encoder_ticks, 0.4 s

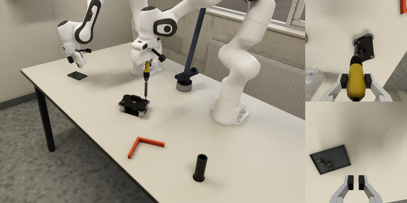R joints -24 10 5 143 3 41 -21, 459 -496 104, -21 12 -97, 4 99 12, 9. L joints 24 -15 25 144 8 50 -37, 348 26 266, 0 0 -100, 99 17 0, 31. Camera 1165 944 818, -58 -62 -53, -74 67 4
1770,2165,2102,3671,2079,2509,1813,9,2326,1883,2327,3683,2139,2617,1625,31

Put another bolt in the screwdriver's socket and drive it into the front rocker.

1699,2253,2092,3679,2013,2280,1733,10,2326,1882,2327,3682,2139,2618,1625,0
